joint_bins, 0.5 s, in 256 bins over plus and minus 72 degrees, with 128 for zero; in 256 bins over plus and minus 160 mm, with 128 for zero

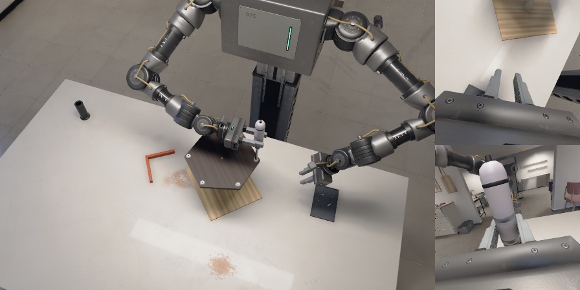R joints 51 28 -83 106 -9 15 -129, 410 95 335, -9 100 0, 100 9 2, 34. L joints 62 65 -98 117 -37 -5 -115, 392 269 156, 10 -53 -84, -91 -38 13, 26. Torso joints 864. Base. Camera 1138 277 1402, -50 -24 -83, -40 92 -3

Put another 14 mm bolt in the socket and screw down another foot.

128 128 128 128 128 128 128 0 130 111 117 105 103 106 150 60 128 128 128 128
